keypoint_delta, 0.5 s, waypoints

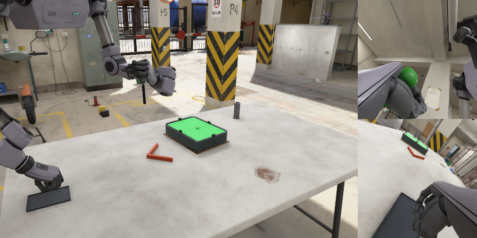R -477 603 809, 0 100 3, 93 -1 38, 0, tips 15 40 108, 21 50 109, 5 44 66, -12 42 58, -28 39 53. L -213 179 1045, -94 -16 -29, -31 74 60, 0, tips 15 -22 123, 19 -28 114, 5 -43 76, -11 -39 74, -26 -36 72. Base. Camera 641, 0 37 93, 100 1 0

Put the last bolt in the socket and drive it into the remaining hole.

R584443471497491565499488560t501503498i500496497m500500500r500500500l500500500 L503506486501497498501496499t505482497i499515487m500500497r500498492l500499487 B500500500
